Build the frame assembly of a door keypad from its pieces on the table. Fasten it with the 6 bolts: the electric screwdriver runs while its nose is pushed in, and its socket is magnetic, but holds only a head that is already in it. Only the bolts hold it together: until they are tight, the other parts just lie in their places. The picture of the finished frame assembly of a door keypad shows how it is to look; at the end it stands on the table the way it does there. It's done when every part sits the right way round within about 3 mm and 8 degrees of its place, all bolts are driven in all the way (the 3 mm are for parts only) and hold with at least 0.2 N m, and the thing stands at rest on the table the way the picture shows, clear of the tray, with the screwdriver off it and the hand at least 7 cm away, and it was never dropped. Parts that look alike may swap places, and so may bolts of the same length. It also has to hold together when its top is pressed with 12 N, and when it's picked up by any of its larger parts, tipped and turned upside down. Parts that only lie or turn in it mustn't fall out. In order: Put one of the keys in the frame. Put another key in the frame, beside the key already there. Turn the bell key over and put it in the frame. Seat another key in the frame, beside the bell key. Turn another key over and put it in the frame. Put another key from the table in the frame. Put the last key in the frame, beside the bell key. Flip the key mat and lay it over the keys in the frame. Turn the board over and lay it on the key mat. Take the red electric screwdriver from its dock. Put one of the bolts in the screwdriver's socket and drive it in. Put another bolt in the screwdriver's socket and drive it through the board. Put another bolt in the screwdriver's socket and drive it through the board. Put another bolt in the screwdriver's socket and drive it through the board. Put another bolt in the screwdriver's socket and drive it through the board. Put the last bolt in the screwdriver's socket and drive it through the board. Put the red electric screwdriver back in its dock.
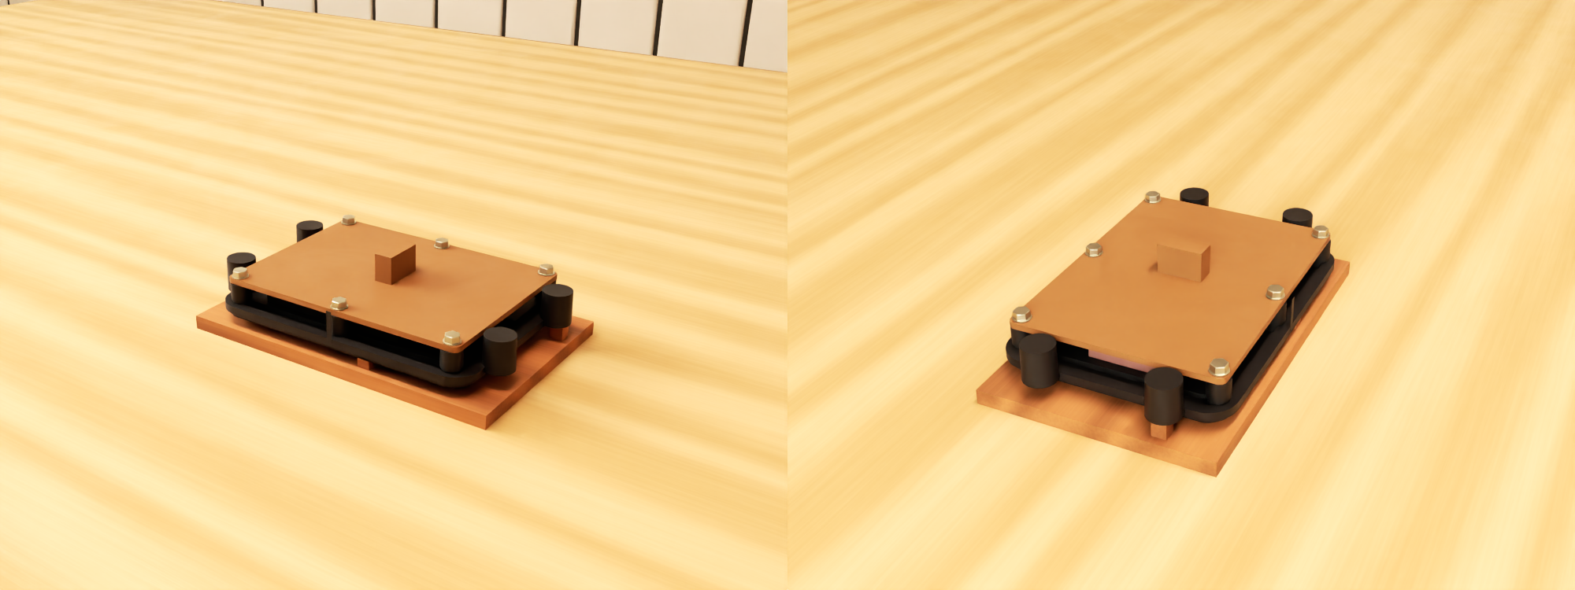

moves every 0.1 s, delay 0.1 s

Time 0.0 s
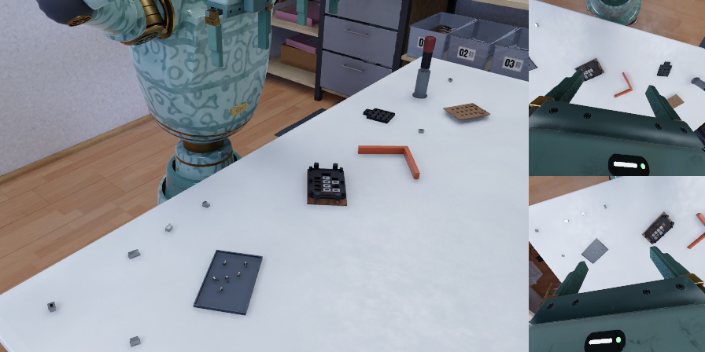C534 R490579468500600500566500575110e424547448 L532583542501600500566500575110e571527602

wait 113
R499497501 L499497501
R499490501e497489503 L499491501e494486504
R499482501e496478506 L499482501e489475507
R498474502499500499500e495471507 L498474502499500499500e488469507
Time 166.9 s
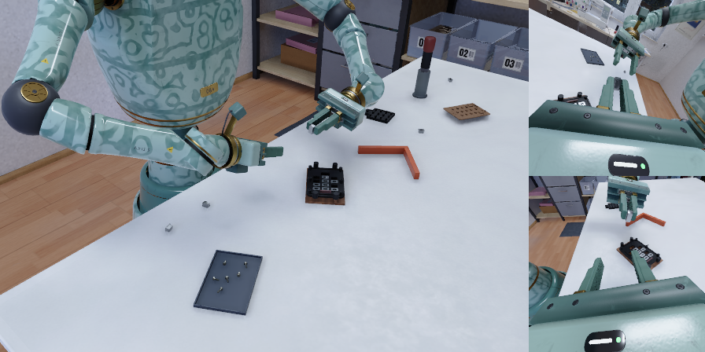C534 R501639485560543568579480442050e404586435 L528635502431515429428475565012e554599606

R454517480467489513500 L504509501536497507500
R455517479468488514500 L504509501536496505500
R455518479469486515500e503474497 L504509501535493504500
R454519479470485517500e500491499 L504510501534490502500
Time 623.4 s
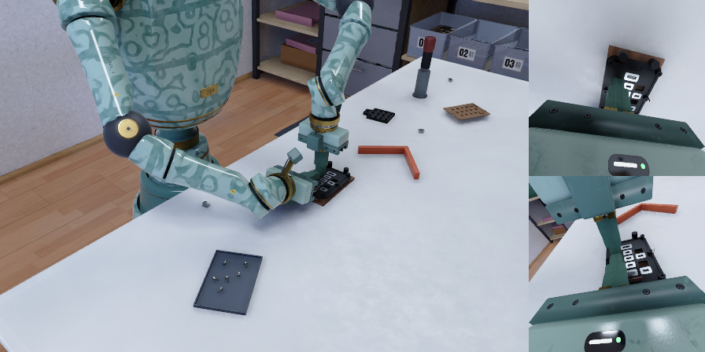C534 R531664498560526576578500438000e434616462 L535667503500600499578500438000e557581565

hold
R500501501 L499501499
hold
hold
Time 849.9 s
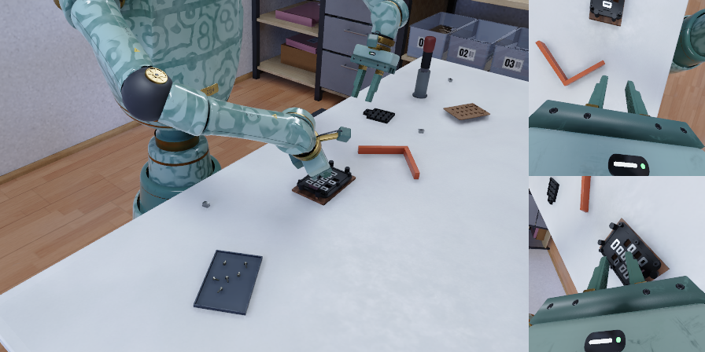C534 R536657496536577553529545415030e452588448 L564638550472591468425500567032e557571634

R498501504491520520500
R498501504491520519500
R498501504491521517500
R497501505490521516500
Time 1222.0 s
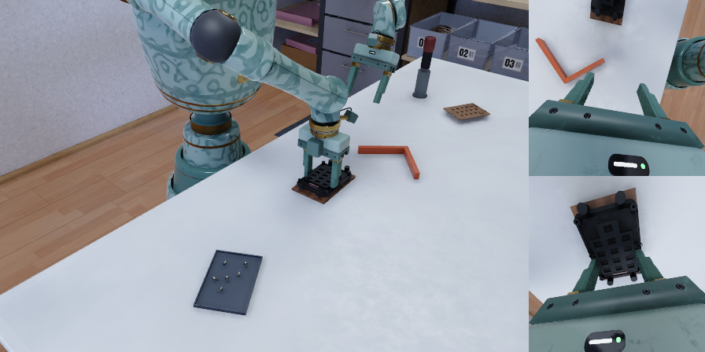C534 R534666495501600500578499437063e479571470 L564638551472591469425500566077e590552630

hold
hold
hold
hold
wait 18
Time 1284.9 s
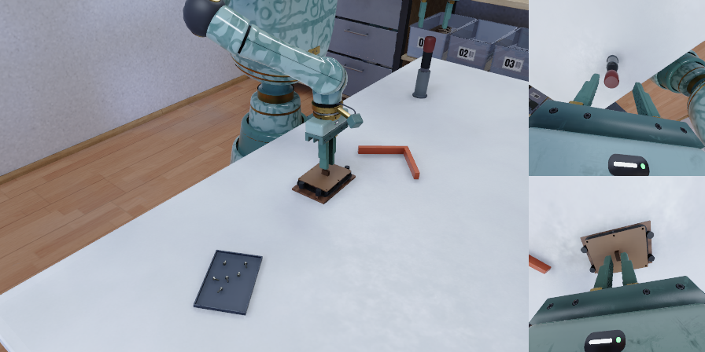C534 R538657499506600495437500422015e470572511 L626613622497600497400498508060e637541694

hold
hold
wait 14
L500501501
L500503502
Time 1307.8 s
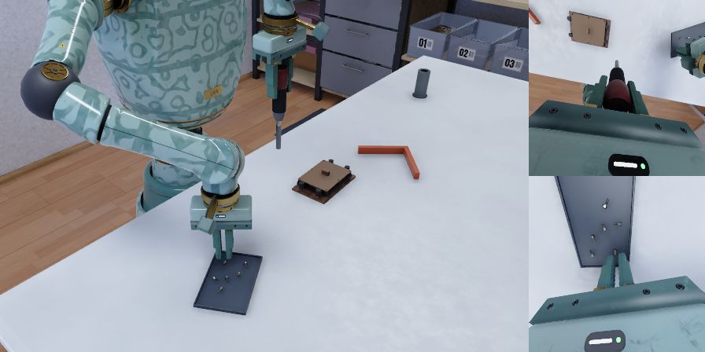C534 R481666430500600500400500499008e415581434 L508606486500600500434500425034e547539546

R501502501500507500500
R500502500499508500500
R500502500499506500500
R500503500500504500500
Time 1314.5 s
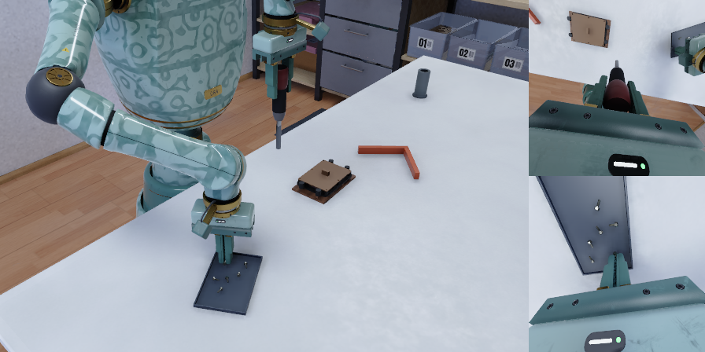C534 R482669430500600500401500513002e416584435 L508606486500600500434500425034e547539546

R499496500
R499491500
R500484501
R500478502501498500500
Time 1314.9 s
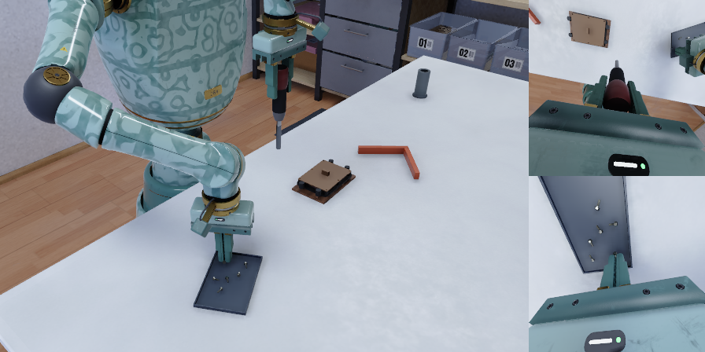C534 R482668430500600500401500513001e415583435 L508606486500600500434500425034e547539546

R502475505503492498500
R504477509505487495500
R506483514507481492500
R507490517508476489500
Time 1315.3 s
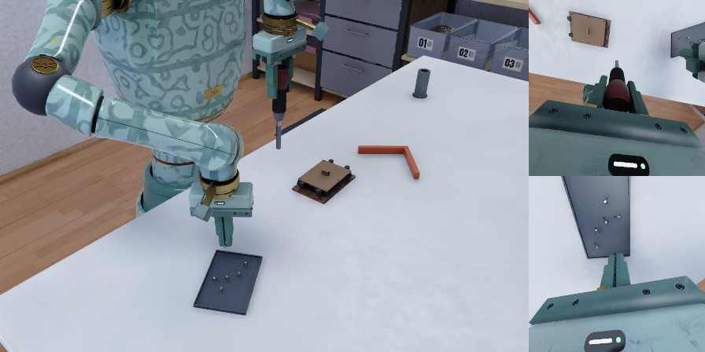C534 R482659431503600502400502505001e412578433 L508606486500600500434500425034e547539546

R508494519508473486500
R508495520508471484500
R508495521507471483500
R508495521506472482500
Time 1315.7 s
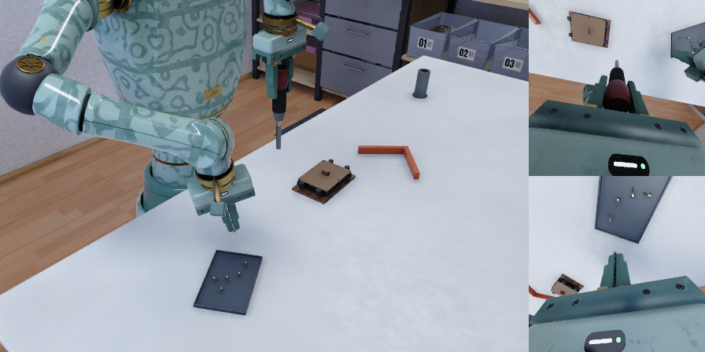C534 R486655440518596519409524466001e407579433 L508606486500600500434500425034e547539546

R509495520505473480500
R509495520504473479500
R509495520502474478500
R509495520501475477500
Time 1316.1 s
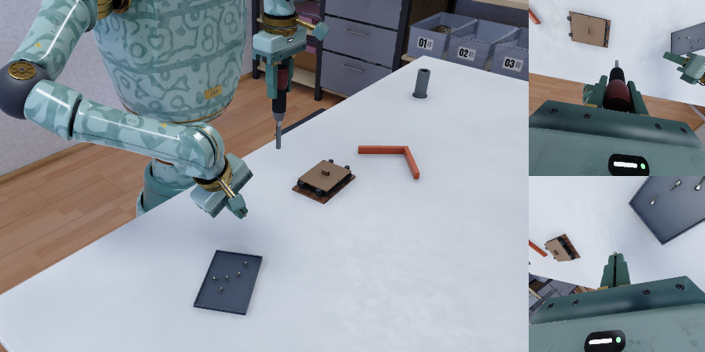C534 R490653448533587536440549437001e404582435 L508606486500600500434500425034e547539546

R509495521501476475500
R509495522500477474500
R509496522498478473500
R509496521497480472500
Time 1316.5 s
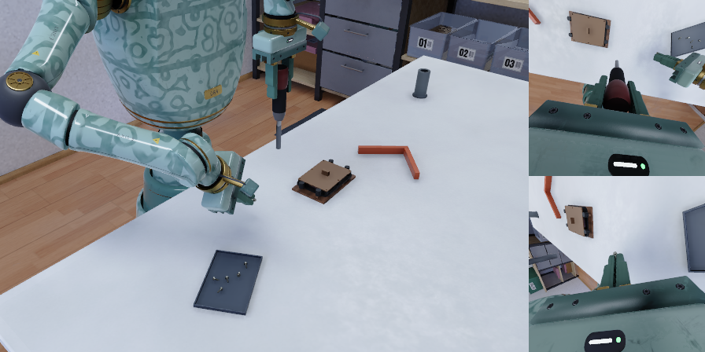C534 R494651457546573551486563423001e401587437 L508606486500600500434500425034e547539546

R508495521497481472500
R508495520496482471500
R508495520496484470500
R508494521495486469500
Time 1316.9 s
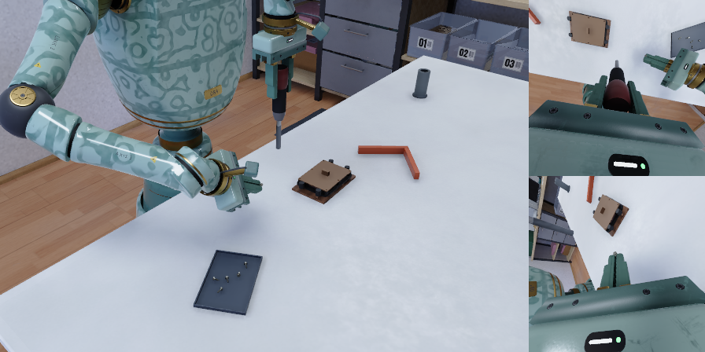C534 R497649466556554563534554423001e400594440 L508606486500600500434500425034e547539546

R508495521494487469500
R508495521494489469500
R509495521494491472500
R510496520495494476500
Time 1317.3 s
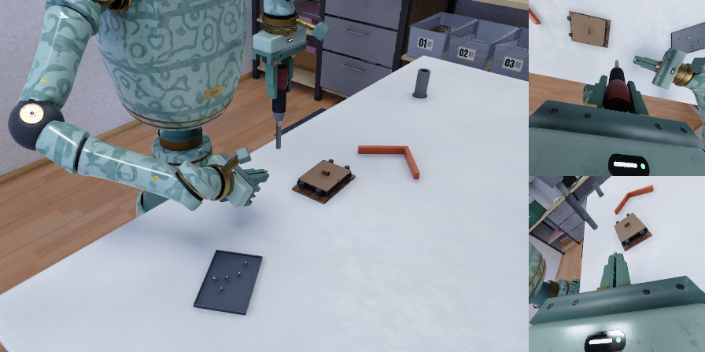C534 R501647475563533571566525430001e400604446 L508606486500600500434500425034e547539546

R510496517496496482500
R509497515498498489500
R507498511499499495500
R505499507
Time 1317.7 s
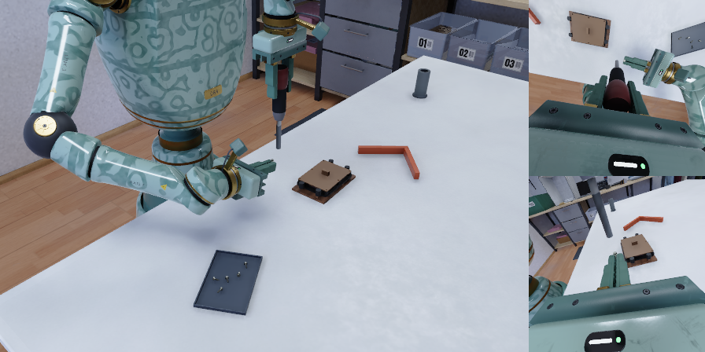C534 R505646482565519574575502434001e402610451 L508606486500600500434500425034e547539546

hold
hold
hold
hold
R500499501
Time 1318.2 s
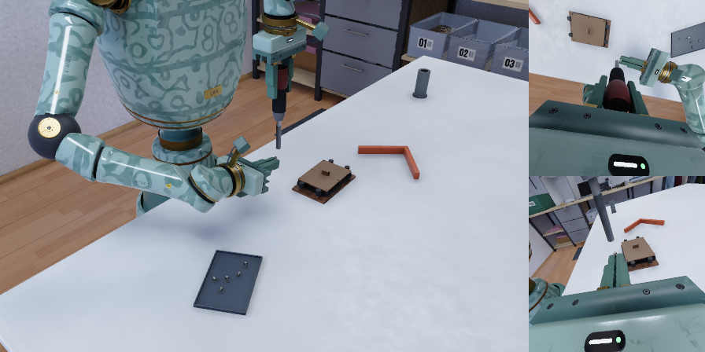C534 R506646484565519574575501434001e403611452 L508606486500600500434500425034e547539546

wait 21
R500499501
R501498501
R501496502
R502494504
R502493505
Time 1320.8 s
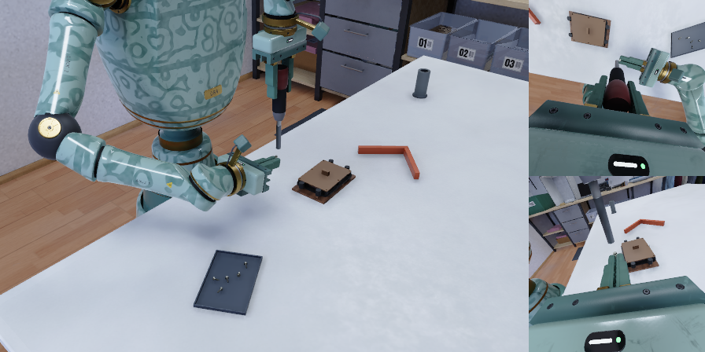C534 R507645484565519574575501434001e404611452 L508606486500600500434500425034e547539546

R502492505
R501493503
R501494502
R500496502
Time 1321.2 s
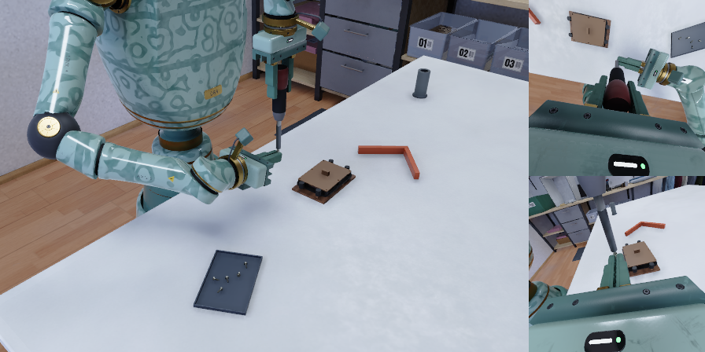C534 R508642486565519574575501434001e403610451 L508606486500600500434500425034e547539546

R500497501
hold
hold
hold
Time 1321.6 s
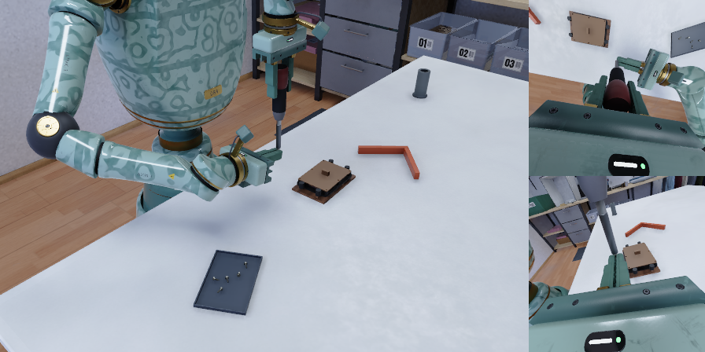C534 R508641486565519574575501434001e403610451 L508605486500600500434500425034e547539546

R500499501500500499500
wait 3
L500500500500501500500
L499500500500509500500
L499500501499518500500
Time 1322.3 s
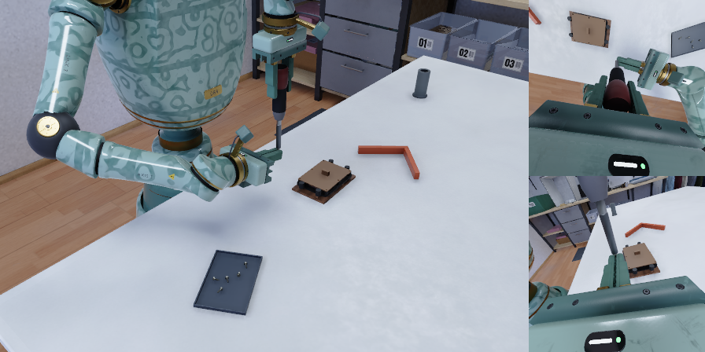C534 R508641486565519574575500434001e403610451 L508605486500600501433500426034e546539546

L499500501499522500500
L500500501500523500500
L500500500500524500500
L500500500500524500500
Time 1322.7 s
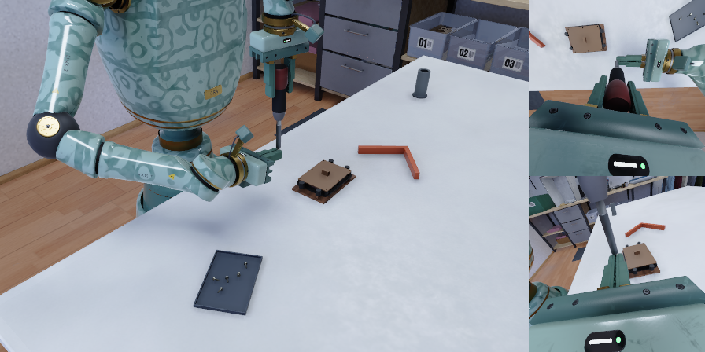C534 R508641486565519574575500434001e403610451 L508606486500600500414500449034e546538546

L499500500500523500500
L499500501500523500500
L500499501500523500500
L500499501500523501500
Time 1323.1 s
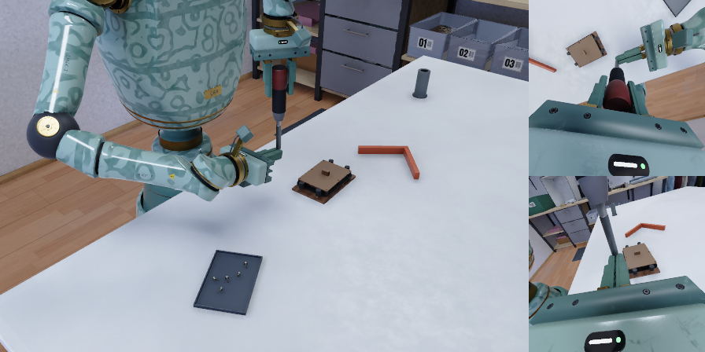C534 R508641486565519574575500434001e403610451 L508606486500600501402500481034e546537546

L500499501500523500500
L500498501500523500500
L499498501500523500500
L499499501500523500500
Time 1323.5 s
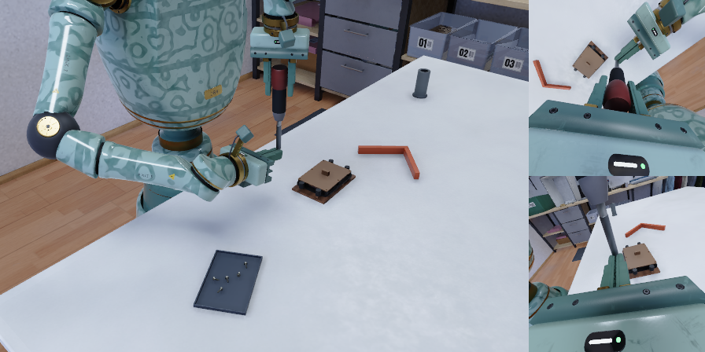C534 R508641486565519574575500434001e403610451 L508606486500600501401500512034e546537546

L499499501500523500500
L500499501500523501500
L500499500500523501500
L499498500500524500500
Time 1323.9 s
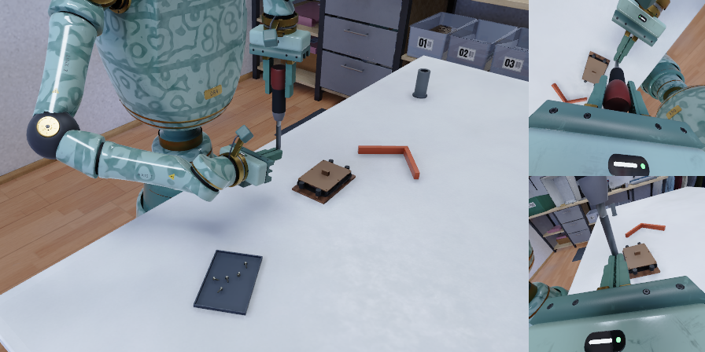C534 R508641486565519574575500434001e403610451 L508606487500600500410500545034e546536546

L499498500500524500500
L499498500500522500500
L500499501500514501500
hold
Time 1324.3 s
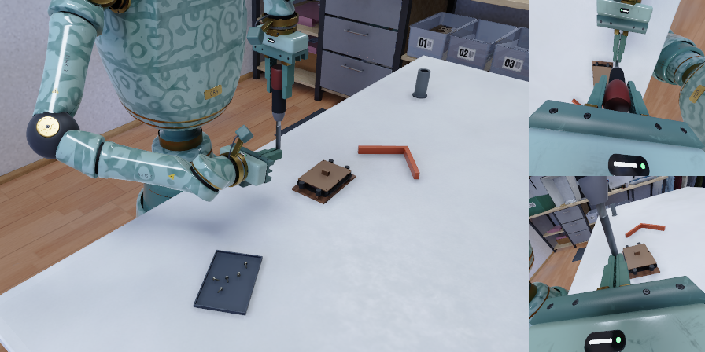C534 R508641486565518574575500434001e403610451 L508606486500600500431500573034e545535546

hold
L499498500
hold
L499498500500500500500
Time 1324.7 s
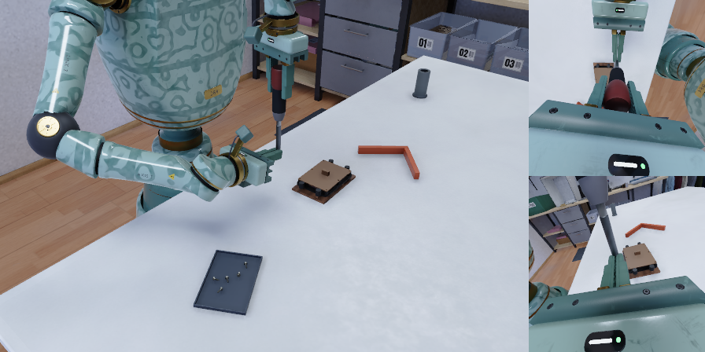C534 R508641486565519574575500434001e403610451 L508606487500600500438500578034e545535546

hold
hold
L500499501
hold
hold
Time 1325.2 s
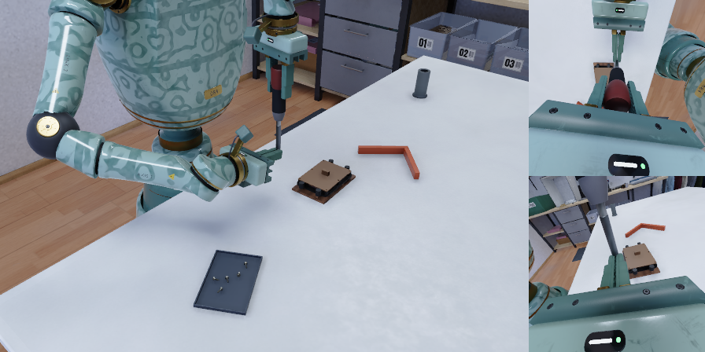C534 R508641486565518574575500434001e403610451 L508606486500600500438500578034e545535546

R500500500500500500514
R500500500500500500508
hold
hold
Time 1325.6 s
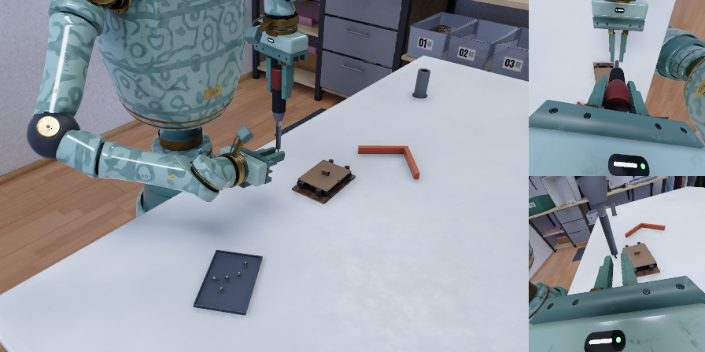C534 R508641486565519574575500434015e403610451 L508606487500600500438500578034e545535546

R498499500
R496500497
R493501492499500501500
R489503484496500502500
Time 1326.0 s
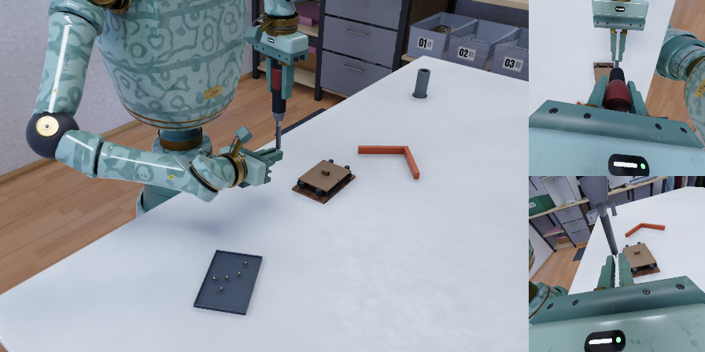C534 R508641486565519574575500434008e403610451 L508606487500600500438500578034e545535546

R486505476492499504500 L500499501500499500500
R484507467487499508500 L501500502500496500500
R483509460483499511500 L504501504500491500500
R483509455479498514500 L507503507500483500500
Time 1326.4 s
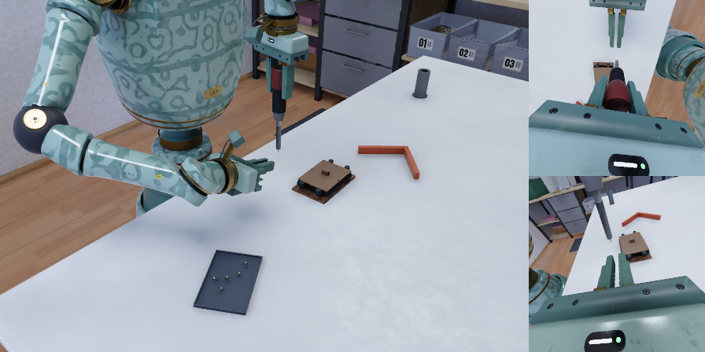C534 R503643478563528572575498434008e400604446 L508606487500600500437500577034e546535547

R484509452476497515500 L510505510500476500500
R484509451475497516500 L513506512500470500500
R484510452476497517500 L515507513500467500500
R484510452476496517500 L514508514500466500500
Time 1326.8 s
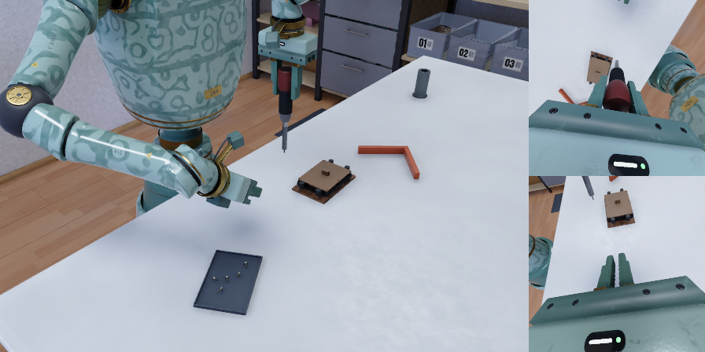C534 R496647458553560560578493438008e400591439 L512608490500600500418500557034e550537550

R484510452476495517500 L513508514501465500500
R483510452476495518500 L514508513501465500500
R483510453476495518500 L515508513500465500500
R484511453477495517500 L515507513500465499500
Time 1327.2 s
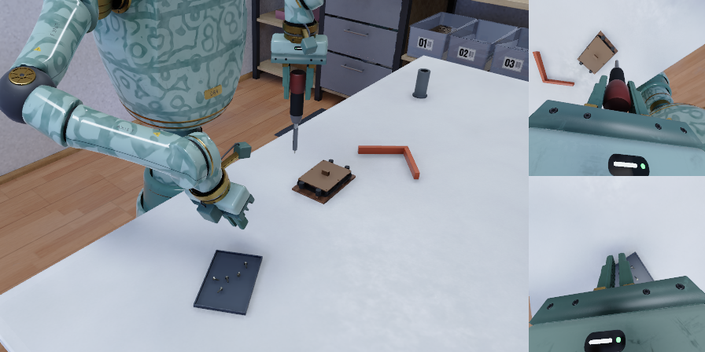C534 R488652435528590533584493446008e405583435 L518612496499600501400499502034e555540556

R485513455480496516500 L514507514500465500500
R486516459484496513500 L514507513500466500500
R489518466489497510500 L513508512501468500500
R492520476494498506500 L511511509501473500500
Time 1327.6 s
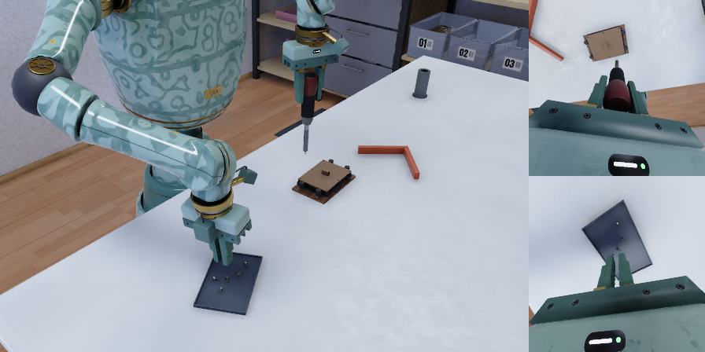C534 R481658415505600506588498452008e414580434 L525616501499600500412499453034e560543562

R495519485497499502500 L508514507500479500500
R497514494 L504515505500487500500
R499507499 L501514504500493500500
R500503501 L500510502
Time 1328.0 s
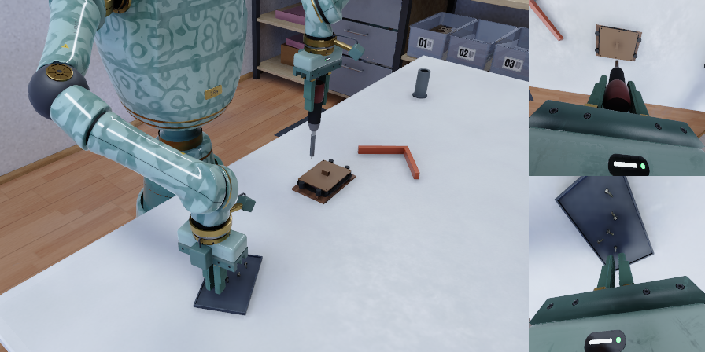C534 R479665408500600501589500454008e418582435 L529622504499600500431500427034e562548565

L500506501
hold
hold
L499499501
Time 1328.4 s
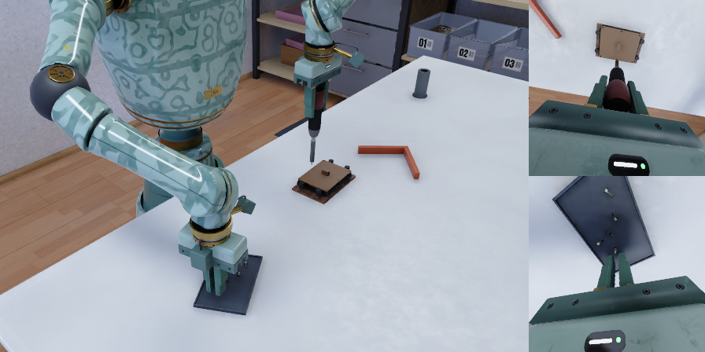C534 R479666408500600501589500454008e418583435 L529626504499600500433500426034e562550565

hold
hold
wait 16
R500499501500501500500
R500499501500503500500
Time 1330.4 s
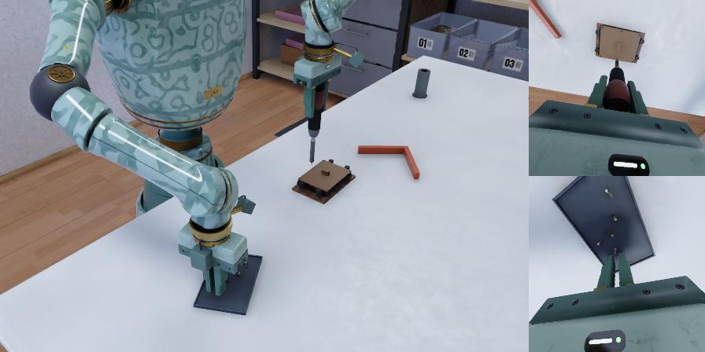C534 R479666408500600501589500454008e418583435 L529626504499600500433500426034e562550565

R500500501500507500500
R499501501500512500500
R499501502500514500500
R499501502500514500500
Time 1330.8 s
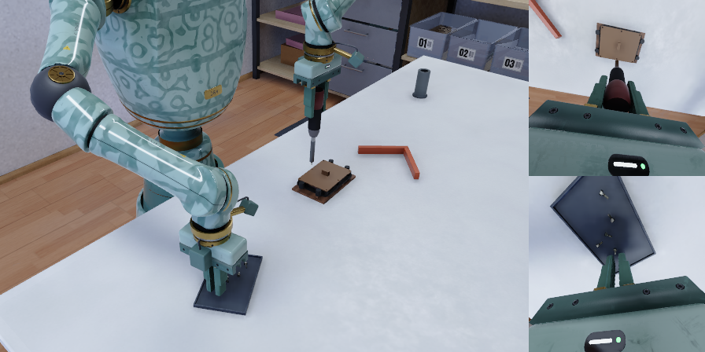C534 R479666408500600501584500445008e418583435 L529626504499600500433500426034e562550565

R499501502500512500500
R499501501499508500500
R500500501499504500500
hold
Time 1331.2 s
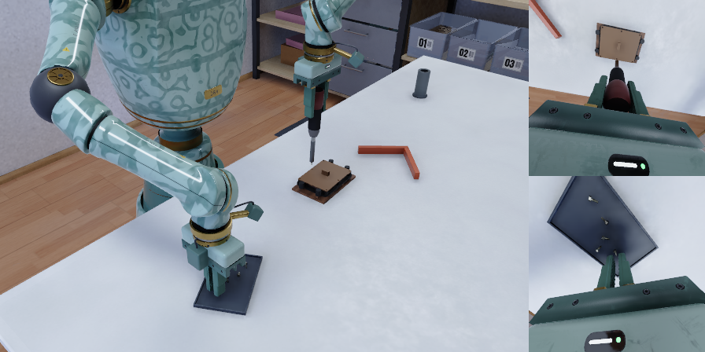C534 R479667409500600500573500432008e418584435 L529626504499600500433500426034e562550565

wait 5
R499500500
hold
R499501500
R500502500
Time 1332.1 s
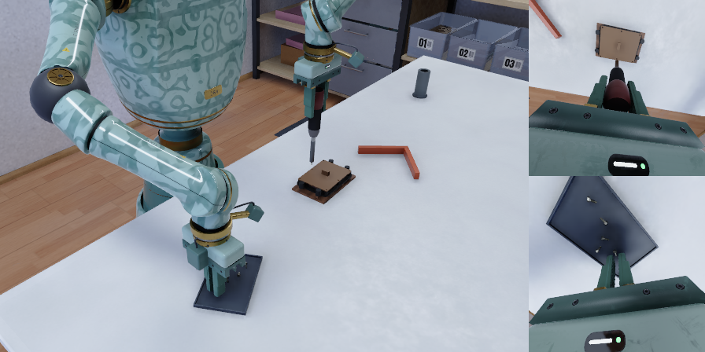C534 R479667409500600500572500431008e418584435 L529626504499600500433500426034e562550565

R500503500
R499504500
R499504500
R500503501
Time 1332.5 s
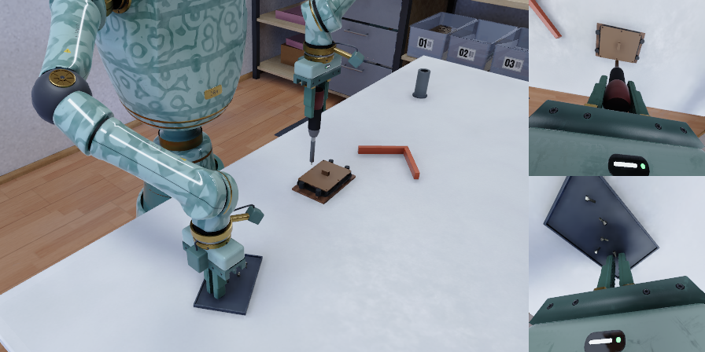C534 R479669408500600500572500431008e418585436 L529626504499600500433500426034e562550565

R500502501
R500499500
hold
hold
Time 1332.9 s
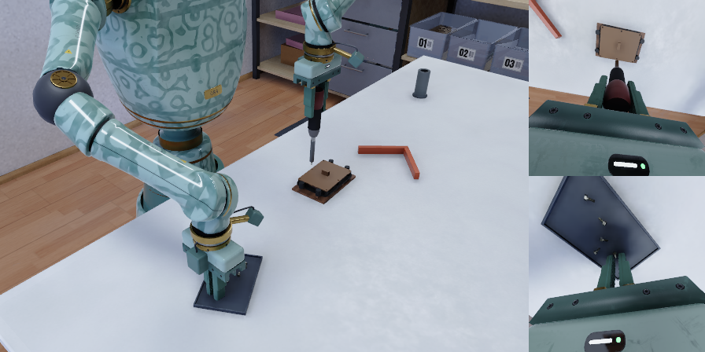C534 R479669408500600500572500431008e419585436 L529626504499600500433500426034e562550565

hold
hold
hold
R499500501
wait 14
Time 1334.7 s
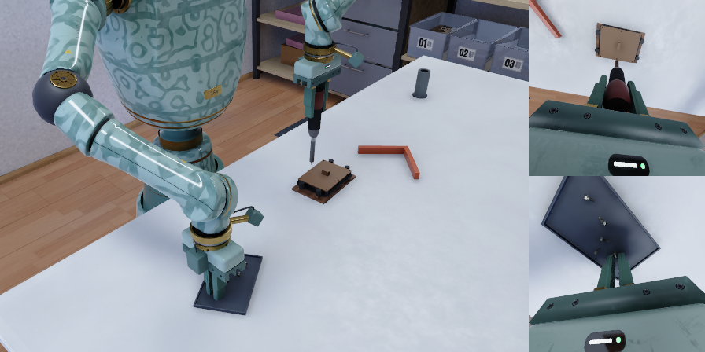C534 R479669408500600500572500431008e418585436 L529626504499600500433500426034e562550565

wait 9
R500499501500500500503
R500499501500500500503
R500499500500500500495
hold
hold
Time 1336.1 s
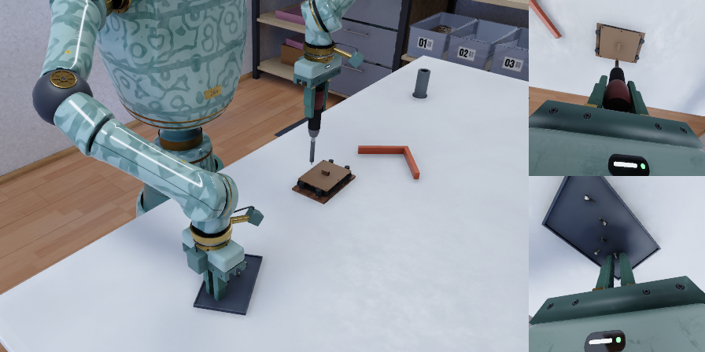C534 R479669408500600500572500431003e418585436 L529626504499600500433500426034e562550565

hold
R500500501500500500495
hold
R499499500
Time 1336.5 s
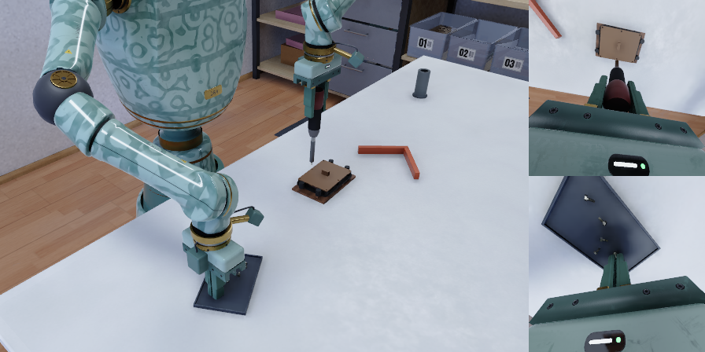C534 R479669408500600500572500431002e419585436 L529626504499600500433500426034e562550565

R499495500
R500490501
R501483502
R502477504502500499500
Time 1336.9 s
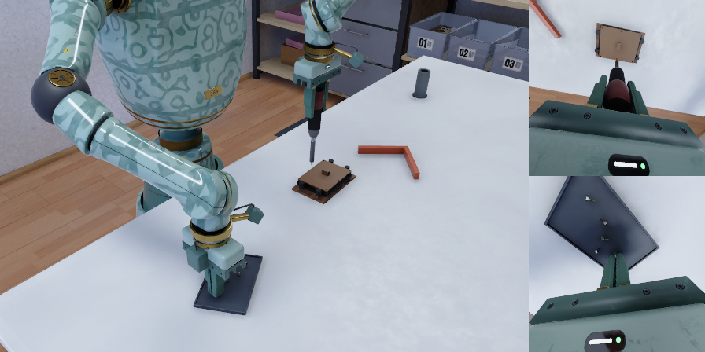C534 R479668409500600500572500431001e418584435 L529626504499600500433500426034e562550565

R506475512504500497500
R510478522506500494500
R515486533509500492500
R518493541513500490500
